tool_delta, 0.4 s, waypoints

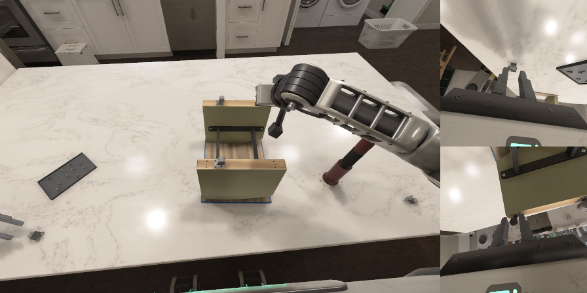R 139 344 425, -3 71 70, -100 -4 0, 22. L -528 503 116, 66 74 -12, 19 -1 98, 22. Base. Head -4 53. Camera 1305, 0 80 60, 100 0 0

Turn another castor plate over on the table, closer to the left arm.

R504488460497500510500 L500500500 B500500500 E500500
